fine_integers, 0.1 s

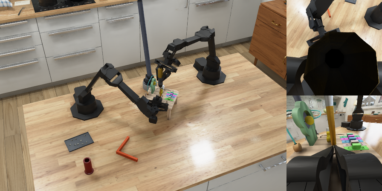R 268 -44 112, -73 64 -23, 66 75 -1, 2. L 260 -43 250, 19 -45 -87, -93 -36 -1, 28. Camera 1589 -671 1310, -73 28 -63, 37 93 -1
26766,-4365,11221,-6527,-17163,-5063,172,25996,-4258,25011,23099,-15881,6076,2753

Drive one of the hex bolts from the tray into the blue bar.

26737,-4354,11202,-6528,-17163,-5063,0,25946,-4262,24992,23124,-15870,6097,2257
